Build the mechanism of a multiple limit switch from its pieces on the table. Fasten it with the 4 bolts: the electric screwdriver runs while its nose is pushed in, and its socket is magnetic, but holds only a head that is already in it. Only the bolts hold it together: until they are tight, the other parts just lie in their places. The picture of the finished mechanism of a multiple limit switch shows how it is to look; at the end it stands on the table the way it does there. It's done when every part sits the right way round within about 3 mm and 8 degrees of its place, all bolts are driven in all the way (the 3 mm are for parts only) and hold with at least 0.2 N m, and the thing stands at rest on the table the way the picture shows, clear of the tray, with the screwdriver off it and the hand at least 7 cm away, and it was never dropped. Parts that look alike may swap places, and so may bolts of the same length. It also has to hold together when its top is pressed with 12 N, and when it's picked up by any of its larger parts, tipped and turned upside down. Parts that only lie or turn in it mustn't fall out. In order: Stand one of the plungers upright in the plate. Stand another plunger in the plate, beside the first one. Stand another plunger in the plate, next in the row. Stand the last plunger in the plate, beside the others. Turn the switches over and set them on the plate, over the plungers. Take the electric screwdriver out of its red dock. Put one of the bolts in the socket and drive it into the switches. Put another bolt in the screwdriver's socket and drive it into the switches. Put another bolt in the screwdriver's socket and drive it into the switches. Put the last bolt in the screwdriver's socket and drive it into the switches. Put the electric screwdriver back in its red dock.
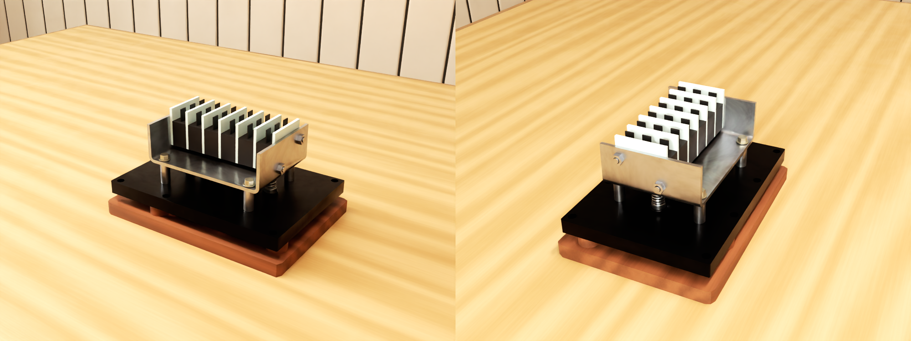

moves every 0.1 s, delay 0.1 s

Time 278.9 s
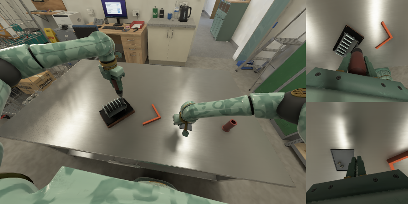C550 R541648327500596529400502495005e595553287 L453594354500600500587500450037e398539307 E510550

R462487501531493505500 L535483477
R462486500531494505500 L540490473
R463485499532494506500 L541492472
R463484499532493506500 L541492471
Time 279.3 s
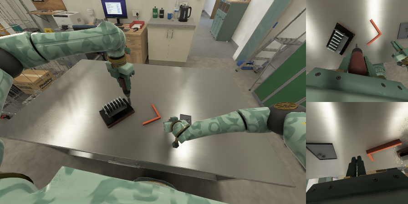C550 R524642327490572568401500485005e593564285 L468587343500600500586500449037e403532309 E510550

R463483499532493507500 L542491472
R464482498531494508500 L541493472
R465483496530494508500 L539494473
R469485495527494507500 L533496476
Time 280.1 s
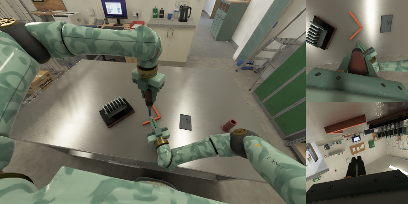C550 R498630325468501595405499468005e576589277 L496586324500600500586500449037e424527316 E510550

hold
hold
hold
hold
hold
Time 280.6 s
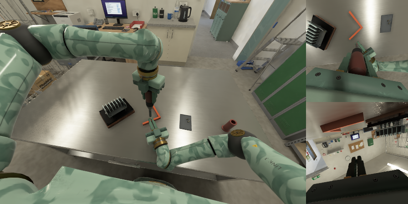C550 R497630325468499595405499468005e575590277 L496587324501600500586499449037e424527316 E510550

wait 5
L500501498
L501504497
L501506498
L501505498
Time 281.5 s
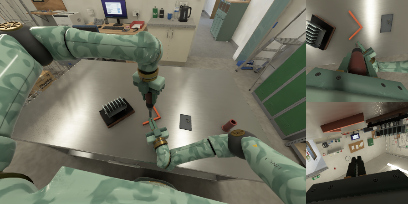C550 R497630325468499595405499468005e575590277 L496588323501600500586499449037e424528317 E510550

R500499500 L501505498
Re498498502 L501505499
R500499499 L500504499
L499504500
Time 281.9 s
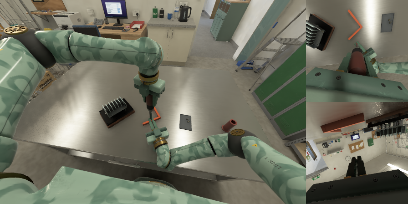C550 R497630325468500595405499468005e575589277 L497591323501600500586500449037e425529317 E510550

L499504500
L500503499
L500501500
L499498502
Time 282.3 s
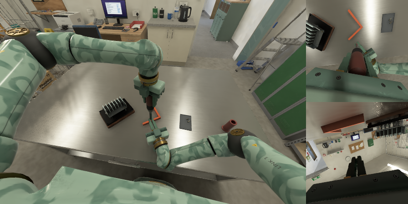C550 R497630325468500595405499468005e575589277 L497592323501600500586499449037e425530317 E510550

L499499502
L499502501
L499504500
L499505500
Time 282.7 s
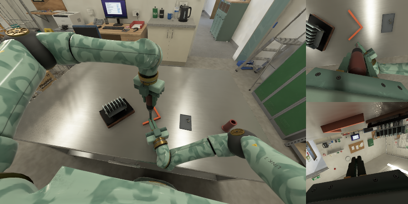C550 R497630325468500595405499468005e575589277 L496592324501600500586499449037e424531317 E510550

L499504500
R499497500502500501500 L500504500
hold
hold
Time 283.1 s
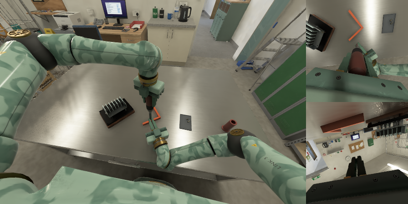C550 R497630325468499595405499468005e575590277 L496594324500600500586500449037e425531317 E510550

R500497499501500500509 L500501499500500500500
R500498499
L500500499
L499497499
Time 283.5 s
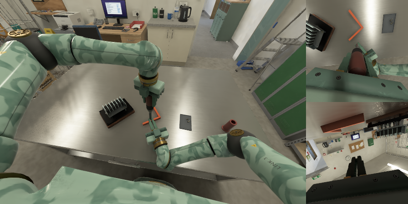C550 R497630325468500595405500468005e575590277 L496594324500600500586500449037e425531317 E510550

R500497499
R500498499 L500499499
hold
hold
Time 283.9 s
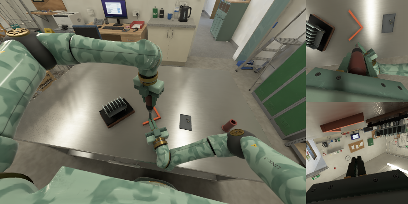C550 R497630325468499595405500468005e575590277 L496593324500600500586500449037e424531317 E510550

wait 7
R500499499500500500515
hold
R500499500 L500499499
hold
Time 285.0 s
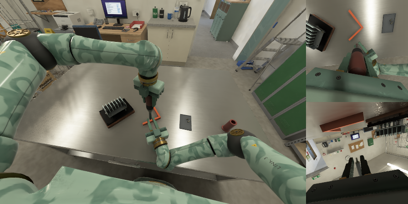C550 R497629325468499595405500468020e575589277 L496593324500600500586500449037e424531317 E510550

L500496499
L500494500
R500500498 L500490500
R502500495 L500487499
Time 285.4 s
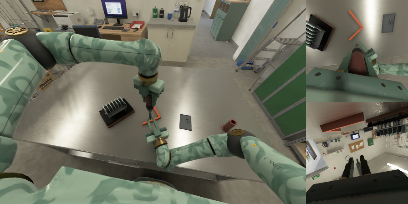C550 R497630325468499595405500468020e575589277 L496592324500600500586500449037e425530317 E510550

R503500492 L500487498
R503500491 L501489499
R501499493 L501492499
R500499496 L500496499
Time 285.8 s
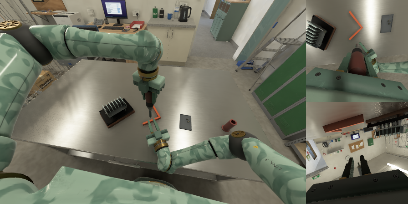C550 R498630322468499595405500468020e576590276 L496587324500600500586500449037e424527317 E510550

hold
hold
hold
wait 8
R501500499500500501514 L499498500
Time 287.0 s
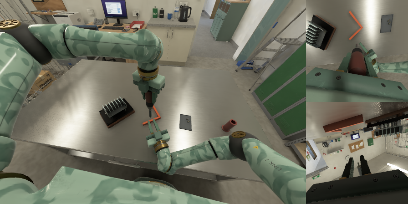C550 R498630322468499595405500468020e576591276 L496587324500600500586500449037e425527316 E510550

R503500496499500502500 L494499501500498500500
R506500493498502503500 L488499503500496500500
R510501496494505508500 L480499507500493500500
R513503501490508514500 L473500510500491500500e476504494
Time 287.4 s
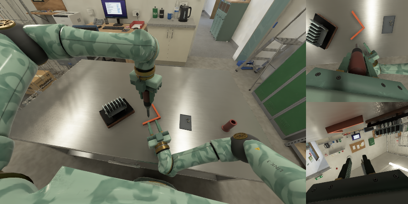C550 R500630320470500595405494470034e577591274 L492587325500600500588500453037e422527316 E510550

R516504506488511519500e507508490 L465500512500488500500
R518504508487513521500 L460500514500486501500
R518504508486515522500 L457500515500485501500
R519506506486516523500 L456502515500485500500
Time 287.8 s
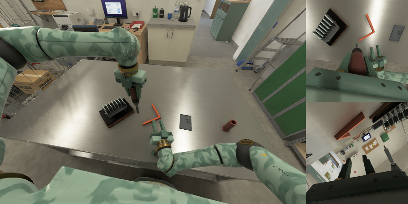C550 R507632323485512598408463491034e581595270 L477588331500600500595500470037e409527312 E510550

R519505507488516524500 L456501517500485500500
R519505507489517523500 L457501518500485501500
R519504507490518522500e499509487 L457501517500485501500
R519504507491519522500 L457501516501485500500
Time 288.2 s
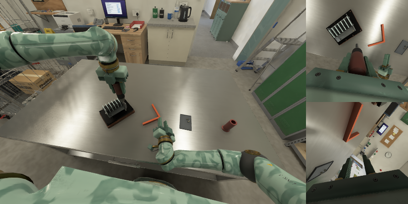C550 R515634326503529596429433522034e583600262 L457589339500600500600500493037e396529305 E510550

R519505506491519522500 L457501516501485500500
R519506505492520522500 L457501515500486501500
R519506505493521522500 L457501515500486501500
R518505505493521521500 L458500516500486501500
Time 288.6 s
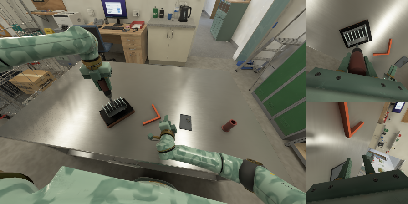C550 R525637329520546586471418550034e581606255 L436591348500600500598500519037e385532296 E510550

R517504505494521520500e491508492 L463500514500487500500
R517504505495522520500 L469500512500489500500
R518504505495523520500 L478499508500493501500
R518504505495523520500 L486498504501495501500
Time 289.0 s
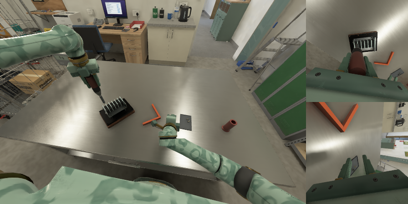C550 R531639331529559575510420559034e578608252 L423591353500600499594500534037e383533293 E510550

R517505504495523519500 L494498502
R516505504495524518500 L499498500
R516505504496525518500e482503499
R516505504496525518500
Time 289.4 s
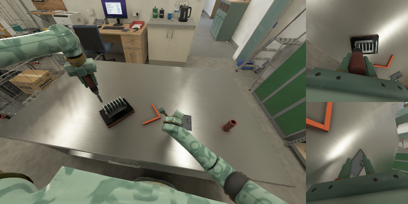C550 R538641334534574558554434553034e570611249 L420591354499600500593501536037e382533293 E510550

R516503505496525517500
R515503505496525516500
R515504505496525516500
R516504505496526516500
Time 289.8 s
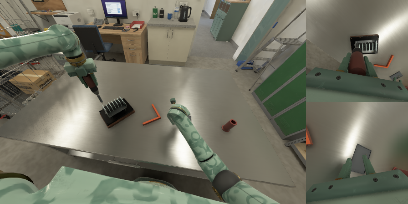C550 R545643336532586540585455529034e562611250 L420591354499600500593501536037e382533293 E510550

R516503505495526515500
R515503504495526514500e486491516
R515503504495527514500
R515503505494527514500
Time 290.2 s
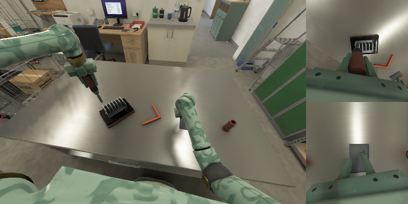C550 R552645338523595522597478493034e554609255 L420591354499600500593501536037e382533293 E510550

R514504505494526514500
R515503504494525513500
R513502504494523511500
R511502504494519509500
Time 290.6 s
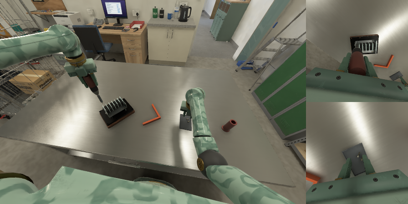C550 R560647341506600505588497453034e551601266 L420591354499600500593501536037e382533293 E510550

R508501503496514507500
R506500502497509505500
R503499500499505502500
R501499500500501500500
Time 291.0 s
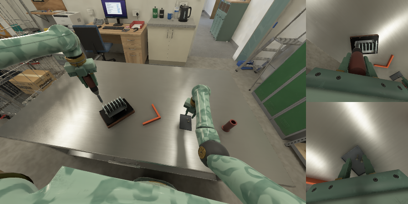C550 R562648342499600499580501440034e552598271 L420591354499600500593501536037e382533293 E510550

hold
R500499499500500500500
hold
hold
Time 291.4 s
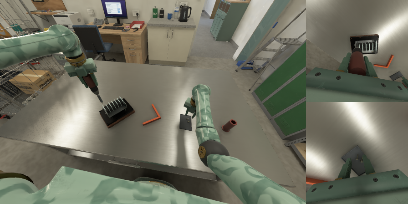C550 R562648342499600499580500440034e552598271 L420591354499600500593501536037e382533293 E510550

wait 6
L500500500
L501505501
L501511501
L501518501
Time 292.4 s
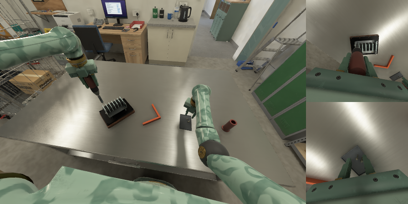C550 R562648342499600499580500440034e552598271 L420594354499600500593501536037e382534293 E510550

L501522500
L501519500
L500512499
L500505499
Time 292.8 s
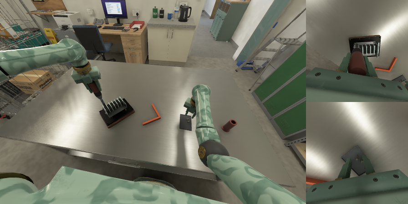C550 R562648342499600499580500440034e552598271 L421603355499600500593501536037e383537294 E510550

hold
hold
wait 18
L500499498
L500500496
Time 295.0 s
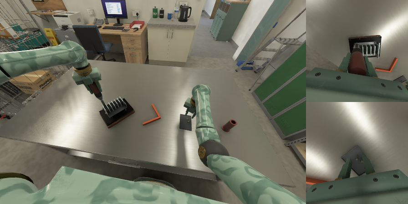C550 R562648342499600499580500440034e552598271 L420604354499600500593501536037e383538294 E510550

hold
hold
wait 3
L500499499
L501502499
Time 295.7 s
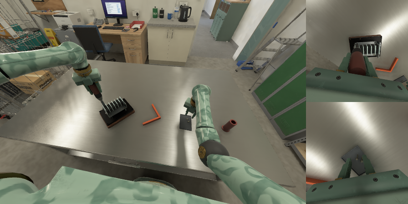C550 R562648342499600499580500440034e552598271 L420604354499600500593501536037e382538294 E510550

L501504499
L500504500
L500504500
L500505499
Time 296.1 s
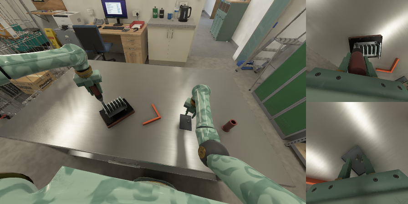C550 R562648342499600499580500440034e552598271 L420606354499600500593501536037e383539294 E510550

L500505499
L500506499
L500505499499500500500
hold
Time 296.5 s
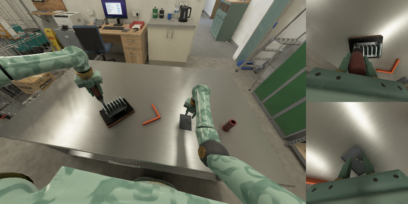C550 R562648342499600499580501440034e552598271 L420608354499600500593501536037e383540294 E510550

hold
hold
hold
hold
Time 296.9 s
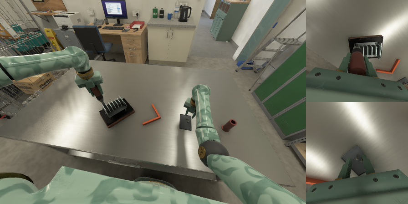C550 R562648342499600499580500440034e552598271 L420608354499600500593501536037e383540295 E510550

hold
Le498513498
Re503501500 L499504499
hold
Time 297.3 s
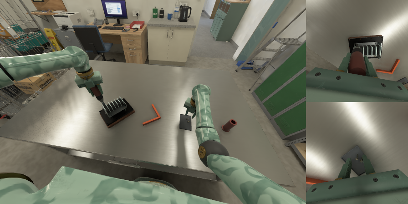C550 R562647342499600499580501440034e552598271 L420608354499600500593501536037e382542294 E510550

hold
R501501500500500500482 L500504498
R501505501 L500505499
R500510501500499500500
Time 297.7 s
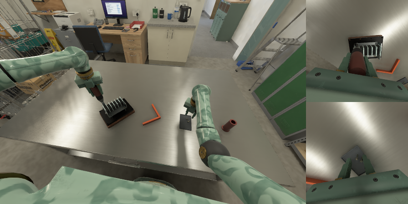C550 R562648342499600499580500440029e552598271 L420608354499600500593501536037e382542294 E510550

R500515501
R501516500 L500504498
R501512500 L499505498
R500507500
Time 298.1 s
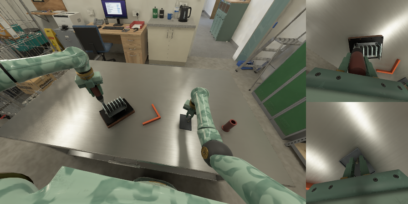C550 R562655343499600499580500441016e555598271 L420609354499600500593501536037e382542294 E510550

hold
hold
R500500500501499500492 L500505499
hold
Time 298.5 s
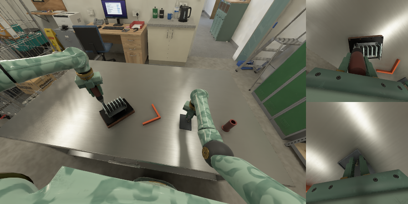C550 R562656343499600499580500441016e555598271 L420609354499600500593501536037e382542294 E510550

R500500500500500500500
hold
hold
R497500500 L500505499
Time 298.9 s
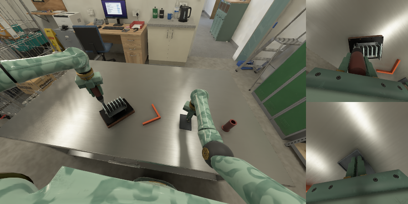C550 R562656343499600500581501441006e555599271 L420609354499600500593501536037e383543294 E510550

R495500500500500500505
R496500500
hold
R500501501 L499505498
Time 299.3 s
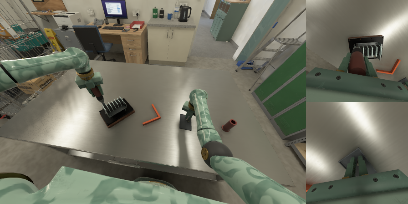C550 R561656343499600499581501441011e555599270 L420609354499600500593501536037e383543294 E510550

R501503501
R501503501
R500502500
R500501500
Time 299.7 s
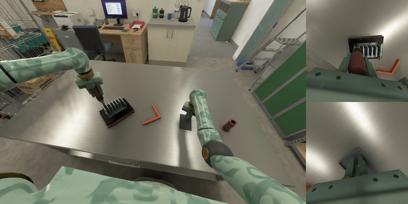C550 R561657343499600499581501441011e555598271 L420609354499600500593501537037e382543294 E510550

L500505499
R500501500500500500496
hold
hold
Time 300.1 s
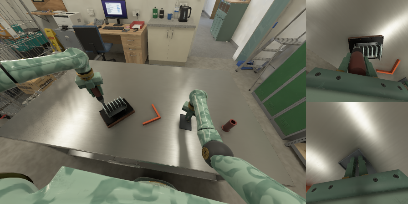C550 R561657343499600500581501441006e555598271 L420610354499600500593501537037e383543294 E510550

R500501500500500500497
hold
hold
R499501500499500500508
